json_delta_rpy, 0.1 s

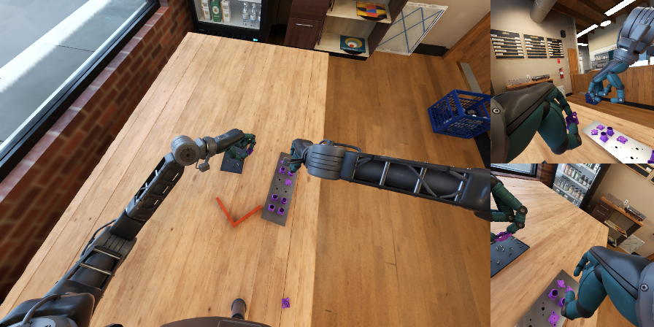R 502 -124 140, -5 9 -99, 100 -2 -5, 19, tips 17 23 107, 17 71 108, 6 43 74, -10 40 66. L 510 25 159, 2 -64 -76, -75 50 -44, 9, tips 18 -30 107, 18 -63 108, 7 -45 63, -10 -43 56. Base. Head 7 65. Camera 220 8 682, 42 5 -91, 12 -99 0

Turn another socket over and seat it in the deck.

{"right": {"position": {"x": 1.3, "y": -0.5, "z": 2.4}, "rotation": {"roll": 2.3, "pitch": 1.2, "yaw": -2.8}}, "left": {"position": {"x": 0.9, "y": -2.2, "z": 0.5}, "rotation": {"roll": -1.9, "pitch": 0.0, "yaw": 0.2}, "grip": 0.00}}
